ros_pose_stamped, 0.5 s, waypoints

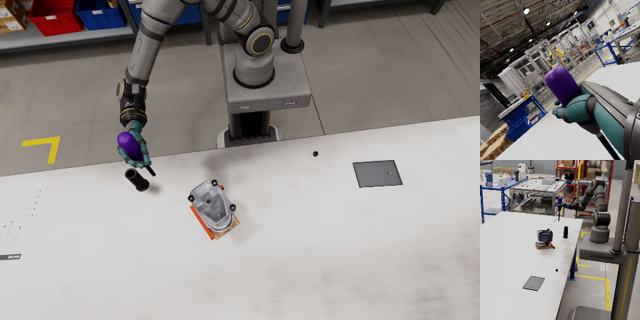R 447 -298 322, 71 70 -12, 70 -71 3, 0, tips 15 43 102, 19 61 105, 4 43 104. Base. Camera 757 -80 870, -46 0 -89, 9 100 -4
pose: {position: {x: 0.4470, y: -0.2977, z: 0.3218}, orientation: {x: -0.688, y: -0.294, z: -0.618, w: 0.243}}
gripper: {position: 0.0000}
thumb: {thumb_x: 0.0145, thumb_y: 0.0430, thumb_z: 0.1021}
index: {index_x: 0.0189, index_y: 0.0612, index_z: 0.1049}
middle: {middle_x: 0.0039, middle_y: 0.0427, middle_z: 0.1043}
base: {forward: 0.0000, left: 0.0000, turn_left: 0.000}

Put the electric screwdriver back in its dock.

pose: {position: {x: 0.4100, y: -0.3979, z: 0.2927}, orientation: {x: -0.725, y: -0.214, z: -0.632, w: 0.172}}
thumb: {thumb_x: 0.0155, thumb_y: 0.0500, thumb_z: 0.0991}
index: {index_x: 0.0179, index_y: 0.0591, index_z: 0.1049}
middle: {middle_x: 0.0040, middle_y: 0.0400, middle_z: 0.1029}
base: {forward: 0.0000, left: -0.0001, turn_left: 0.000}
